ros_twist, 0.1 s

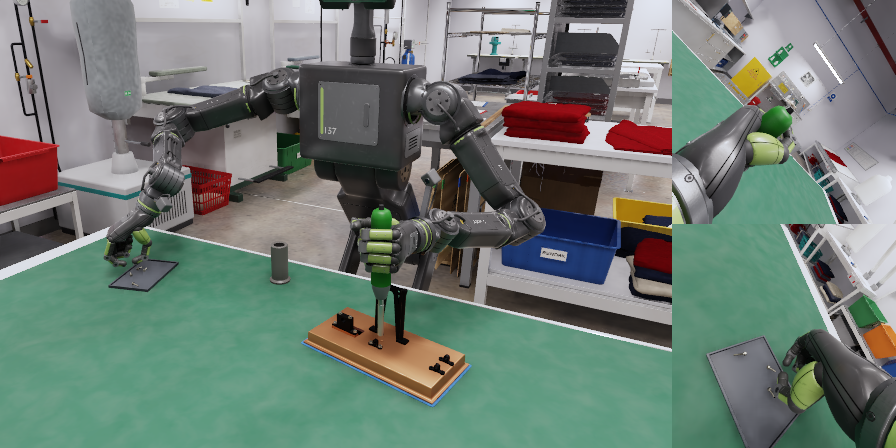R 487 -371 21, 0 0 -100, 77 -64 -1, 3, tips 17 34 106, 18 60 108, 6 44 74, -10 40 66, -21 39 59. L 564 222 241, 59 -81 6, -80 -59 -13, 0, tips 36 -63 103, 20 -36 70, 6 -34 70, -9 -31 65, -21 -30 63. Base. Camera 1270 567 562, -83 -42 -36, -46 89 1

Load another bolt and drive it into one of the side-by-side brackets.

right_twist: {linear: {x: 0.019, y: 0.022, z: -0.046}, angular: {x: -0.03, y: -0.02, z: 0.27}}
right_gripper: {position: 0.002}
right_thumb: {thumb_x: 0.000, thumb_y: 0.000, thumb_z: 0.000}
right_index: {index_x: 0.000, index_y: 0.000, index_z: 0.000}
right_middle: {middle_x: 0.000, middle_y: 0.000, middle_z: 0.000}
right_ring: {ring_x: 0.000, ring_y: 0.000, ring_z: 0.000}
right_little: {little_x: 0.000, little_y: 0.000, little_z: 0.000}
left_twist: {linear: {x: 0.000, y: 0.000, z: 0.000}, angular: {x: 0.00, y: 0.00, z: 0.00}}
left_gripper: {position: 0.000}
left_thumb: {thumb_x: 0.000, thumb_y: 0.000, thumb_z: 0.000}
left_index: {index_x: 0.000, index_y: 0.000, index_z: 0.000}
left_middle: {middle_x: 0.000, middle_y: 0.000, middle_z: 0.000}
left_ring: {ring_x: 0.000, ring_y: 0.000, ring_z: 0.000}
left_little: {little_x: 0.000, little_y: 0.000, little_z: 0.000}
cmd_vel: {linear: {x: 0.000, y: 0.000}, angular: {z: 0.00}}
